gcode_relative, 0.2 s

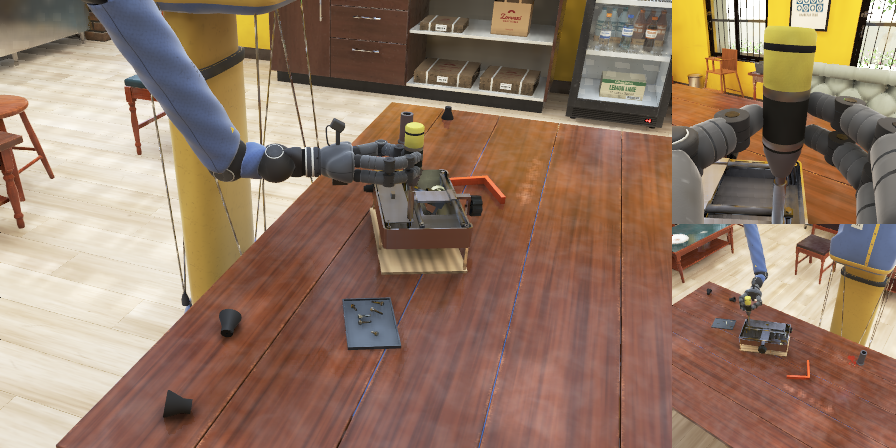R 598 -474 248, 92 40 1, 40 -92 0, 31, tips 0 -27 177, 15 27 178, -15 27 178. Base. Camera 869 -1639 757, -30 82 -48, 94 35 1

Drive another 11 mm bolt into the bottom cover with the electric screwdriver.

G91 G1 X-0.3 Y-0.1 Z0.5 A0.0 B0.0 C0.0 S15.7
